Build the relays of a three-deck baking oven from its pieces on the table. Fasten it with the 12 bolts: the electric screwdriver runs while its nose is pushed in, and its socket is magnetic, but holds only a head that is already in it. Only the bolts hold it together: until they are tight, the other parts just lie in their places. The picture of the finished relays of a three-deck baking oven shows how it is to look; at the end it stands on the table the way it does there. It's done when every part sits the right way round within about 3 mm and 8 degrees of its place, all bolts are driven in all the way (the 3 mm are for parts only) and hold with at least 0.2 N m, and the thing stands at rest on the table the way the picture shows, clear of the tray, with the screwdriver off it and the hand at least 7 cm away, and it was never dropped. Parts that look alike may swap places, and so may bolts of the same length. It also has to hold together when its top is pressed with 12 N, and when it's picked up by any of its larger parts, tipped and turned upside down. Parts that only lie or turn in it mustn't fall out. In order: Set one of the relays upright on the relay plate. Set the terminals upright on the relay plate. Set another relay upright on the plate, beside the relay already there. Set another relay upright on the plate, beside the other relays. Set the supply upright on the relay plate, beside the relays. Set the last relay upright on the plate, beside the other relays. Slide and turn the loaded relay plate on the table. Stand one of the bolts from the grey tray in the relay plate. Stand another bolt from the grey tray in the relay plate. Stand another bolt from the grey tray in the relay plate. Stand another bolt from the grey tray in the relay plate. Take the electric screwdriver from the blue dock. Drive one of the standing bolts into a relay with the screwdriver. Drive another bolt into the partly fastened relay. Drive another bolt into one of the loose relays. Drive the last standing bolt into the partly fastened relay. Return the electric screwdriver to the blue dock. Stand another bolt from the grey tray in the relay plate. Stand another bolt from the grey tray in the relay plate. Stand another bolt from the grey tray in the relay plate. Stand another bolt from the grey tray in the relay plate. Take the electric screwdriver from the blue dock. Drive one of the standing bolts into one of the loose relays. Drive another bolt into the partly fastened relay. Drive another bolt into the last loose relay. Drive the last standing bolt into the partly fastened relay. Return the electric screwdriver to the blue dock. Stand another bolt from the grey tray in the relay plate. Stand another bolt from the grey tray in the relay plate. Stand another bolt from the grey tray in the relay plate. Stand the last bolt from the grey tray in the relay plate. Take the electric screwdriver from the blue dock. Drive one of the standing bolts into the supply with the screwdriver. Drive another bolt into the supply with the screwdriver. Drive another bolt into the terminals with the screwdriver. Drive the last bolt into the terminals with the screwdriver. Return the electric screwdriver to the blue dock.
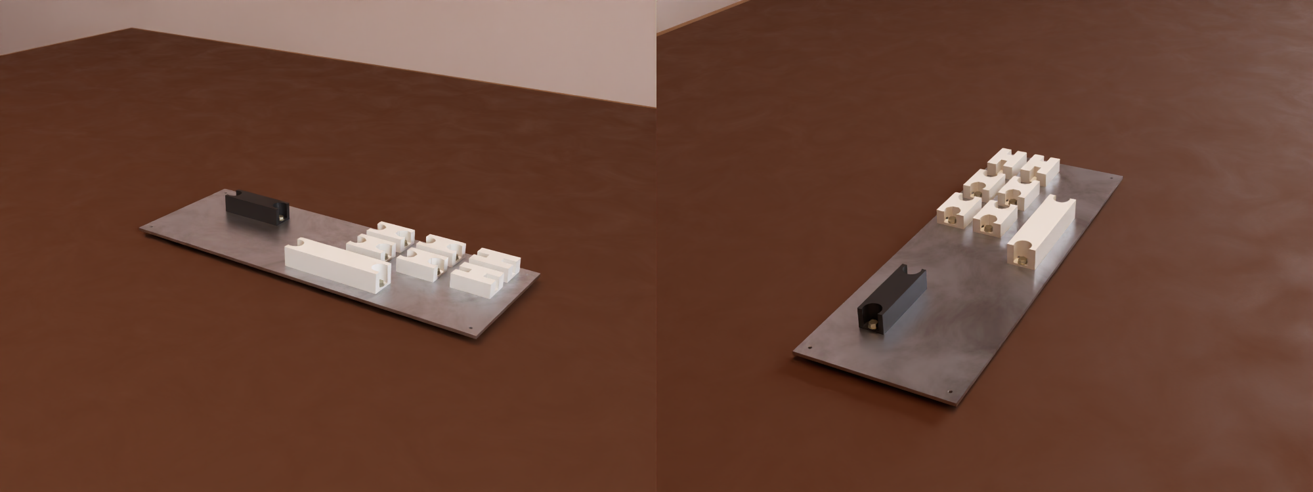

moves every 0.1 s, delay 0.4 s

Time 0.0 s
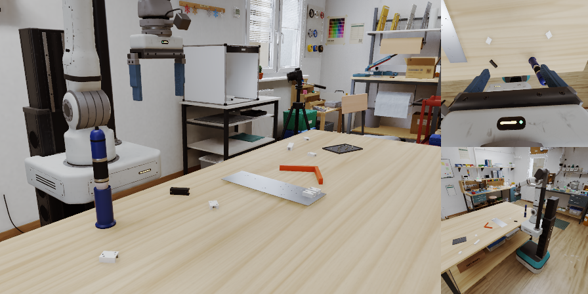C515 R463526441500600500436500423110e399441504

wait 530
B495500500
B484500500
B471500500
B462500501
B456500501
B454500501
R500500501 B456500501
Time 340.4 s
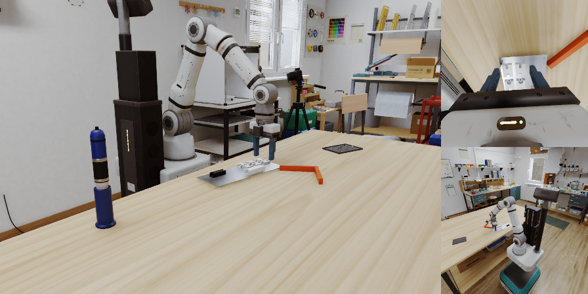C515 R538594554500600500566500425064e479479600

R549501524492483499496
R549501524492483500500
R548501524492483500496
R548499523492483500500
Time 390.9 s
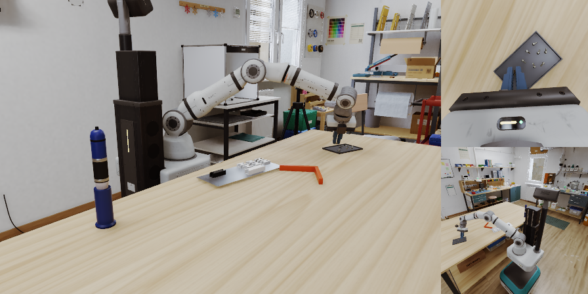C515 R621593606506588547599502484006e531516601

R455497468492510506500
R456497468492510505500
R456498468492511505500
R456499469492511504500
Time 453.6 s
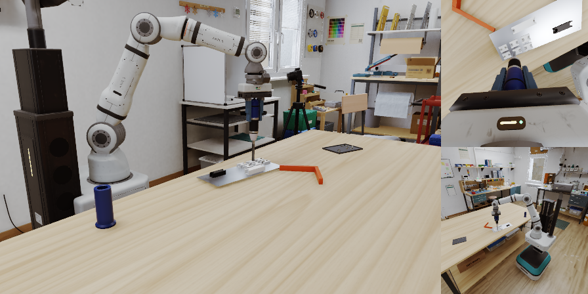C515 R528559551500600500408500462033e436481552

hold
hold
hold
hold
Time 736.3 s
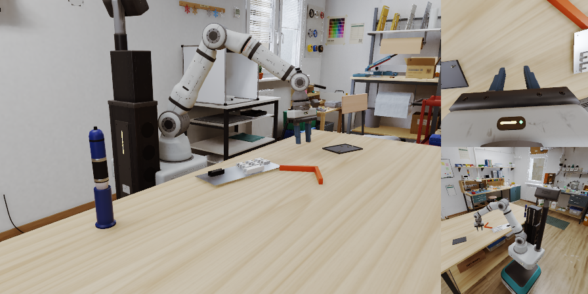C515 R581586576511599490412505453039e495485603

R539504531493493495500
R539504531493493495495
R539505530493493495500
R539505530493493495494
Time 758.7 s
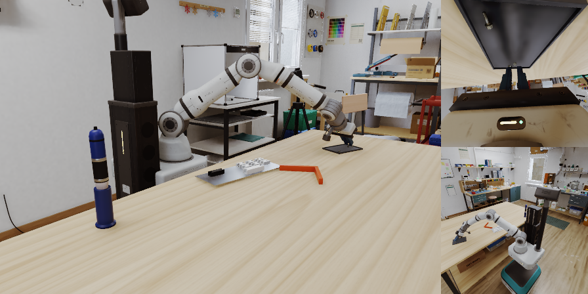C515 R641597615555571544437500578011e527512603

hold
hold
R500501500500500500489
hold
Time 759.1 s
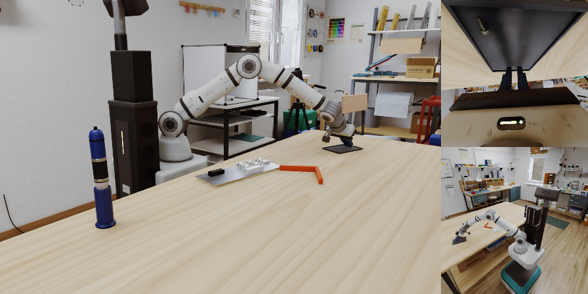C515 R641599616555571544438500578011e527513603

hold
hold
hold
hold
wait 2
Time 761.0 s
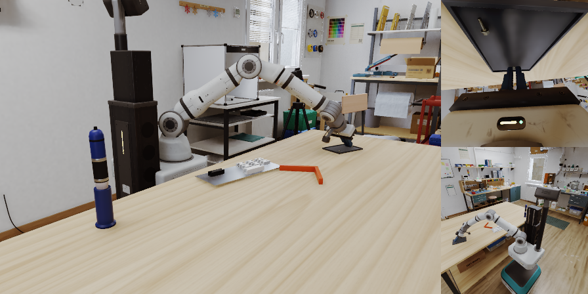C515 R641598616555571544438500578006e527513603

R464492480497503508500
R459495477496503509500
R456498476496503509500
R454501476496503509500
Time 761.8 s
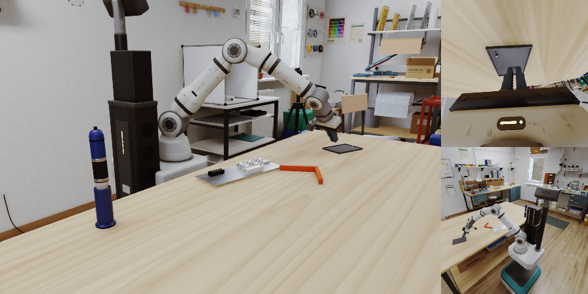C515 R618591604546581535443496582006e513498602

R457499473495504510500
R457500473495504509500
R457501474495504509500
R455501474495503509500
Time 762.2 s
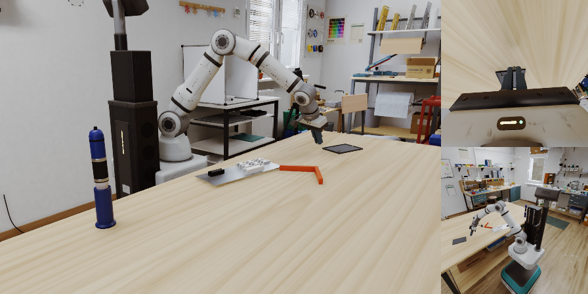C515 R599590594536589528448495585006e502490600

R455500474494503509500
R455499473494504509500
R455498473494504509500
R456498473494504509500
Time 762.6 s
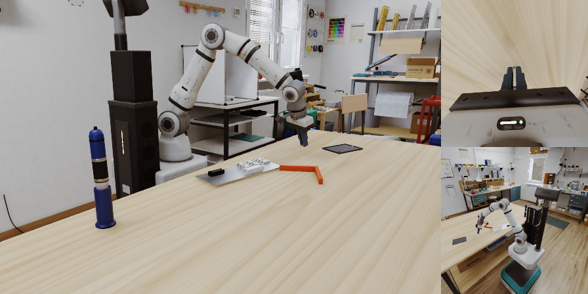C515 R580590583526594520453494588006e493485599

R456498473494504509500
R457498475494504509500
R459499476494504508500
R465502480495503507500
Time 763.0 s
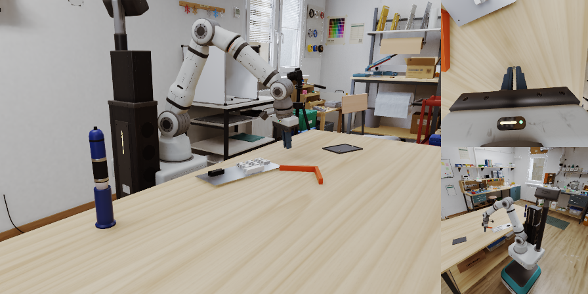C515 R562590572515598511459496591006e484481599

R473506484496502505500
R482508490497501504500
R491507495
R497505498
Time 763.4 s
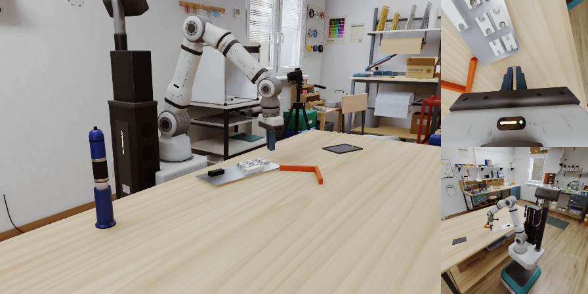C515 R544589562505600503464499593006e476478599

hold
R500501500
hold
hold
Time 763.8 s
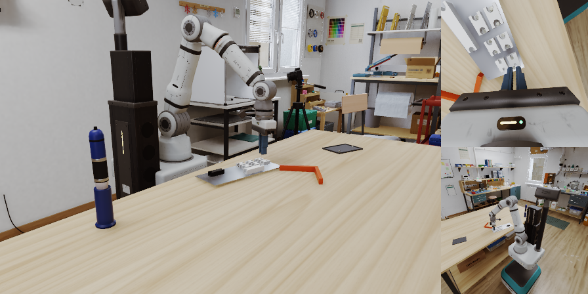C515 R537592558500600500466500594006e474477599

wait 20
R500500500500501500500
R500502501
R500504501500501500500
R500504502500501500500
R500505501
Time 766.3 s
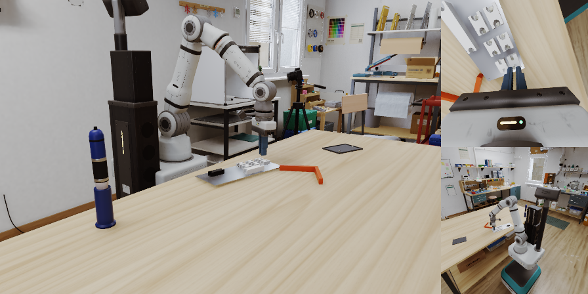C515 R537593558500600500465500594006e475478599

R500506501
R500506500
R499503500
R499502499
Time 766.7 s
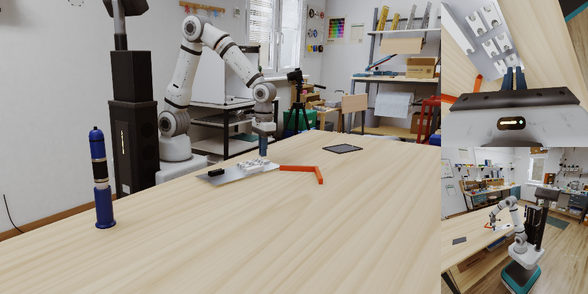C515 R537594559500600500467500594006e475478598

R500501499500500500514
R500500500500500500505
hold
hold
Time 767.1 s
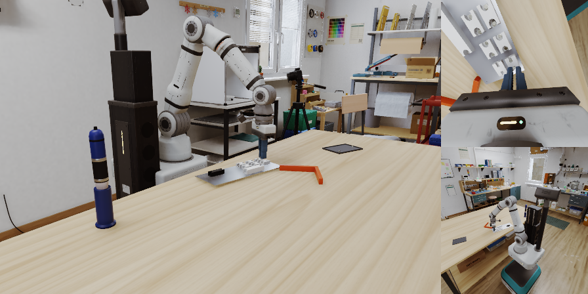C515 R537596559500600500467500594006e476478598

hold
hold
hold
hold
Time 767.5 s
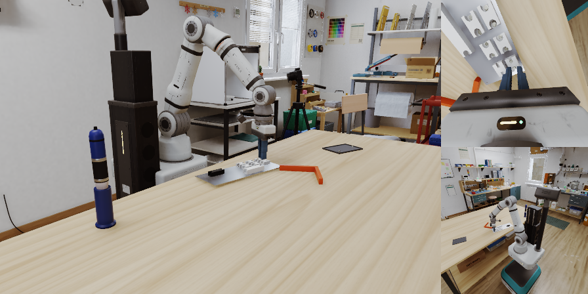C515 R537596559500600500467500594011e476478598

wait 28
R500497500
R501493501
R505490503501499500500
R510488505502498499500
R519489510504496498500
R526491516506494497500
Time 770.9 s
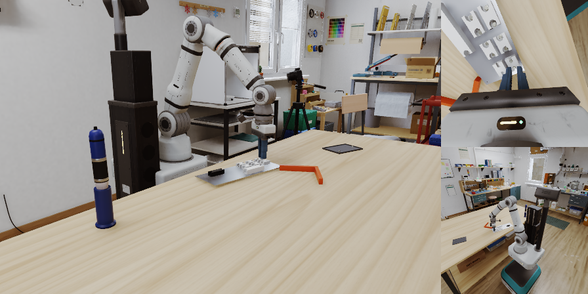C515 R537596559500600500467500594011e476478598

R536495522507492497500
R541497525508491496500
R546499525509490495500
R548500523509490494500
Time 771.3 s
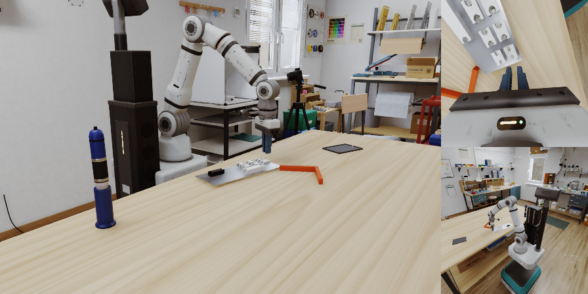C515 R543591562502600504463497593011e476478599

R549501523509490493500
R549500524508490493500
R549500525508490493500
R550501525508490493500
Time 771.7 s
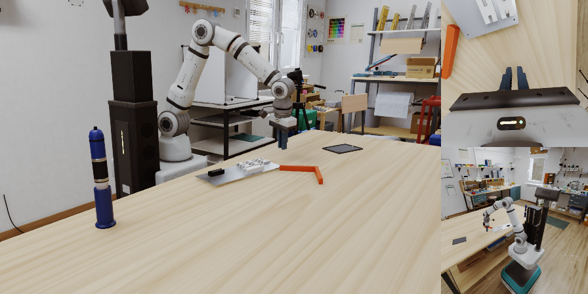C515 R561590572507599516451490586011e485481598

R549502525508490492500
R548503525508491492500
R546501525508491492500
R546499524508491491500
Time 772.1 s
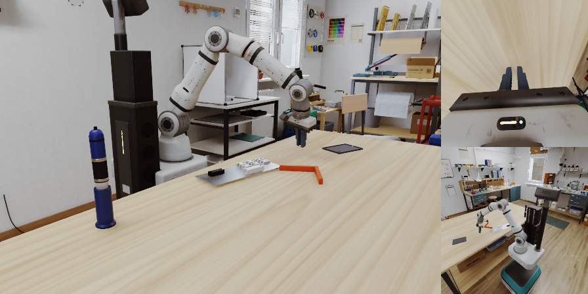C515 R581590582512595528438485577011e497487596

R546498525508491491500
R546499525507491491500
R546501526507492490500
R545501526507492490500
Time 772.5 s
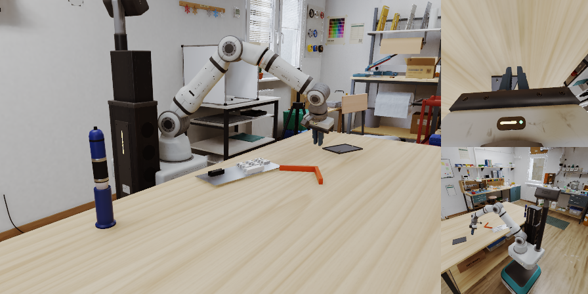C515 R601591592517590540426485566011e509496595

R546501526507492490500
R547502524507492490500
R543504522507493490500
R536506519506495491500
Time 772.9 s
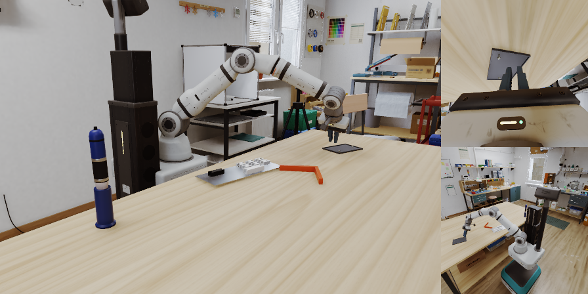C515 R620590603523583552417489554011e521507596

R526509515504497493500
R517511510502498496500
R509511504501499498500
R503508501
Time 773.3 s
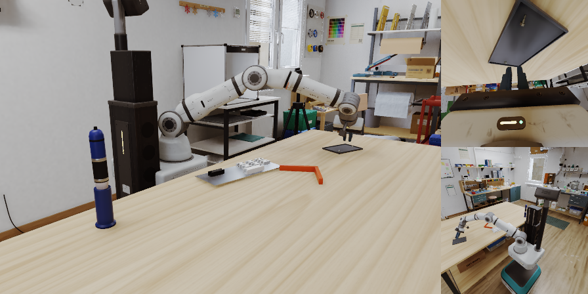C515 R638591613527574562410496544011e533524596

R500504500
hold
R500500499
hold
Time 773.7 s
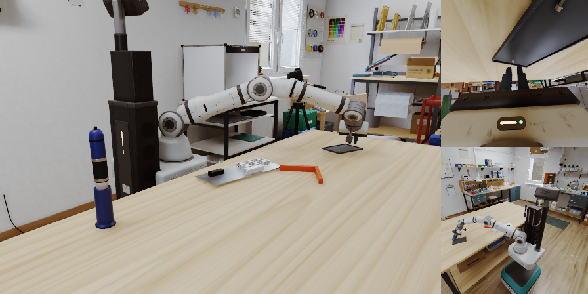C515 R645596616529571564409500541011e538534597

hold
R500500500
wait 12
R500500500
R500501500
R500503500
R500505500
R500506500
R500505500
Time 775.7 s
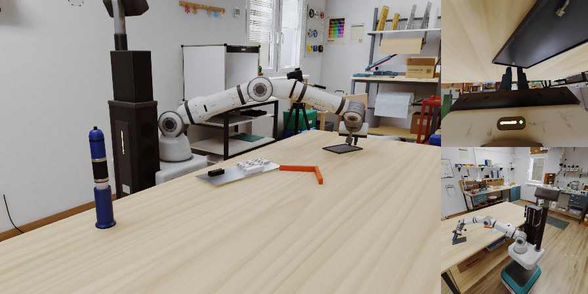C515 R645596616529571564409500541011e538535597

R500503500
hold
R500501500500500500489
hold
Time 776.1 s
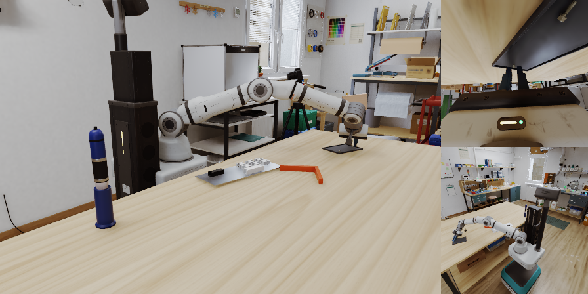C515 R645598616529571564409500541011e539536597

hold
hold
hold
hold
hold
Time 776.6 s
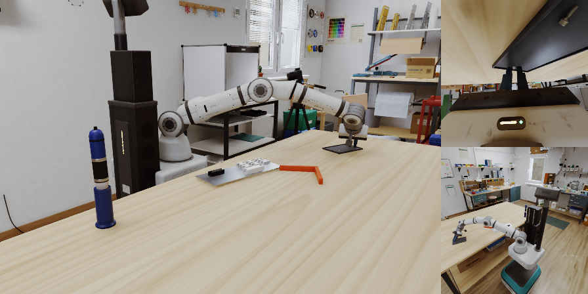C515 R645599616529571564409500541007e539536597

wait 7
R500500500
R500498500
R499494499
R497488498
R492485495499500501500
R484486490497501503500
R476489485496503505500
R467492479495504506500
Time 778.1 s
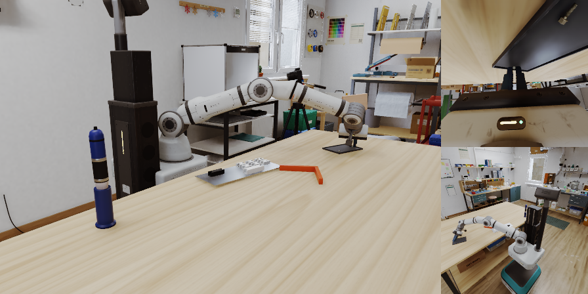C515 R645598616529571564409500541006e539535597

R460495475493504507500
R456496473492504508500
R455498474492505508500
R454500474492505508500
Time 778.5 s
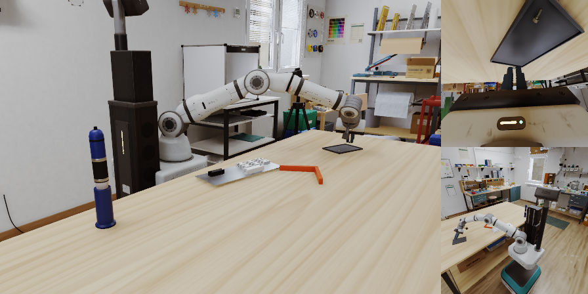C515 R639593612528574561410498543006e534526596

R454499473492505507500
R455499473492505507500
R456499472492505507500
R456498473492505508500
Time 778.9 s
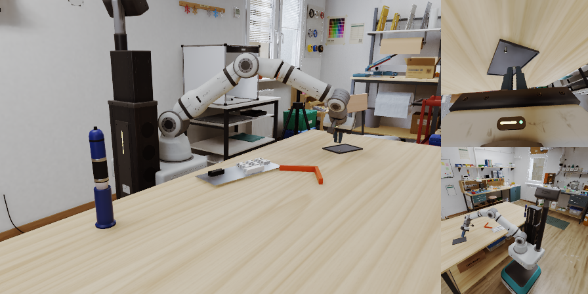C515 R621591602524582552413494550006e523510595

R455497473491506507500
R455498472491506507500
R456498471492506506500
R457498471492506507500
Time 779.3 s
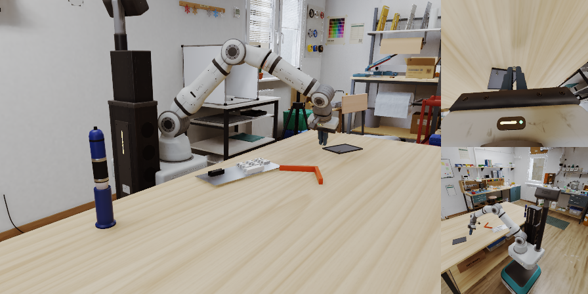C515 R602591591519589541418491557006e511498594

R456498471491506506500
R457499471491506506500
R457499471491506506500
R459499472491506506500
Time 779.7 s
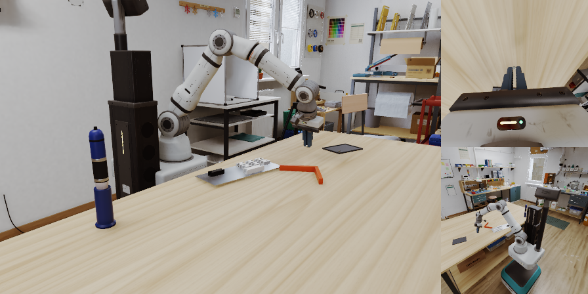C515 R583590579514595529424491565006e500490594

R459499473491506505500
R460501474491506504500
R463503477492505504500
R470505482494504504500
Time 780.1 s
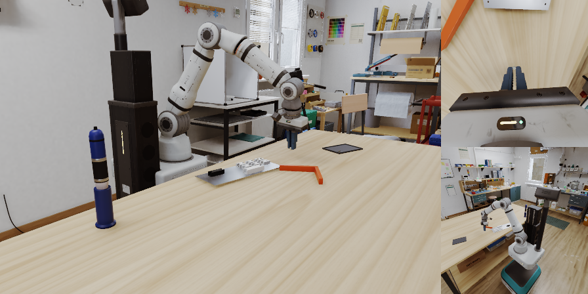C515 R565589567508598516431493572006e489484595

R479507486496503503500
R489507492
R496506496
R499503499499500500500
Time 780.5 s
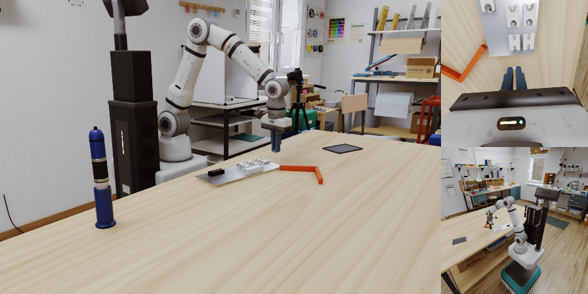C515 R548590557503600504437498578006e480480596

hold
R500500500
hold
hold
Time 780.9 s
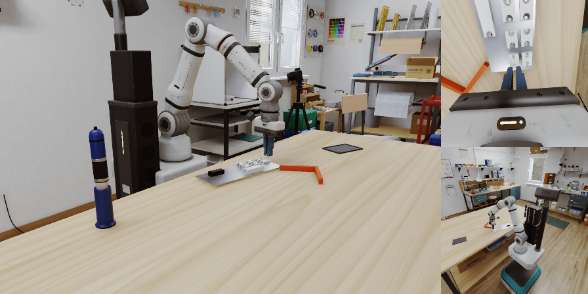C515 R542593553500600501439499580006e479480595

hold
hold
hold
hold
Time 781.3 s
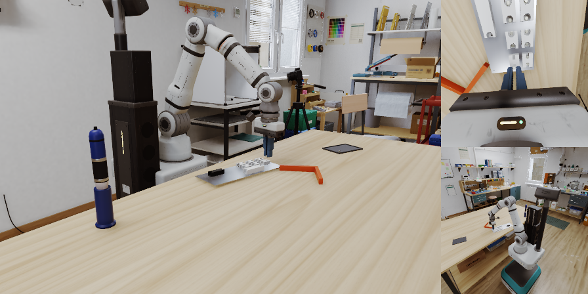C515 R542593553500600500439500580006e479480595

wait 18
R500501500
R500502501500499500500
R500504502500498500500
R500505502
R500506501500499500500
R500506500
R500505500
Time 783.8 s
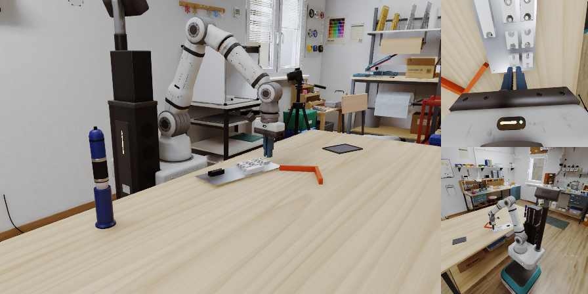C515 R542594553500600500439500579006e479480595

R500503499
hold
R500501500500500500514
R500500500500500500505
